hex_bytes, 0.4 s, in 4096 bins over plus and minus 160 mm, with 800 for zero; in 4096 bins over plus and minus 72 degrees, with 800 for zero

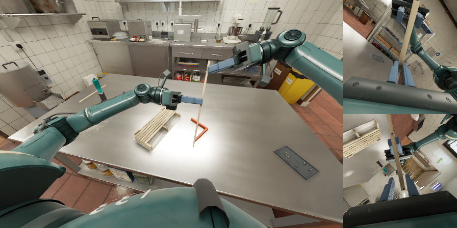R 133 145 381, -94 34 2, -20 -50 -84, 30. L 98 236 331, 97 0 -24, -21 -50 -84, 10. Base. Head 14 42. Camera 557, 0 67 74, 100 0 0

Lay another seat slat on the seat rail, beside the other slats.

7FE7FC7BB800800800B98800800800800800800FF4800800800800800
